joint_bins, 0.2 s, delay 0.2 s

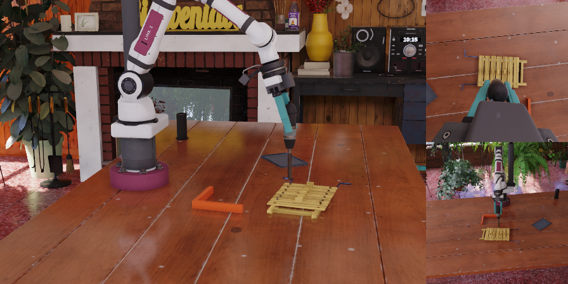R joints 8 19 107 -13 41 -5, 441 -65 193, 31 -6 -95, -20 -98 0, 33. Camera 556 -1611 514, -20 95 -23, 98 20 -1

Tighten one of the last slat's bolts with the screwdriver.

138 128 132 130 123 125 3
